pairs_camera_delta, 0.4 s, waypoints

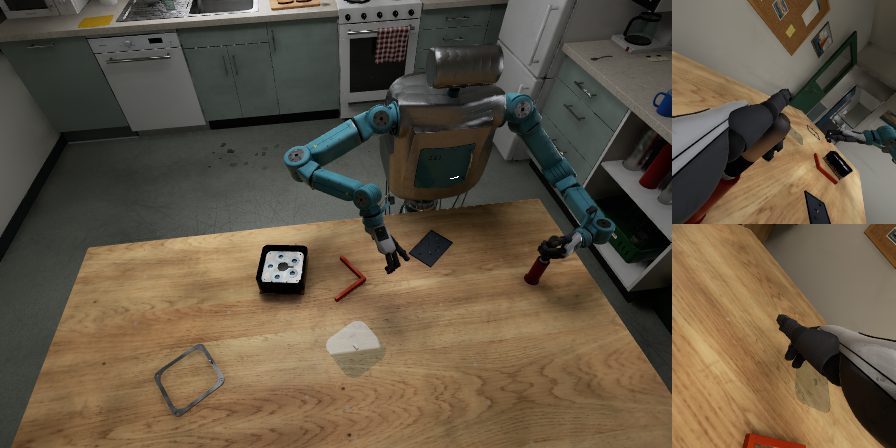R 154 115 1234, 4 66 75, 37 68 -63, 0, tips 65 96 80, 23 80 105, 5 84 111. L 632 56 1232, -94 -16 30, 32 -72 62, 0, tips 66 -96 78, 22 -51 91, 5 -50 92. Base. Camera 1902, -3 -67 -75

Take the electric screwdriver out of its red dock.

R: position x=+0 y=+0 z=+0 thumb thumb_x=+0 thumb_y=+0 thumb_z=+0 index index_x=+0 index_y=+0 index_z=+0 middle middle_x=+0 middle_y=-1 middle_z=+1 | L: position x=-2 y=-1 z=-9 rotation rx=+4.8 ry=-5.2 rz=+3.7 thumb thumb_x=-1 thumb_y=+1 thumb_z=+2 index index_x=+0 index_y=+3 index_z=-6 middle middle_x=+0 middle_y=+3 middle_z=-6 | base forward=+0 left=+0 turn_left=+0.0
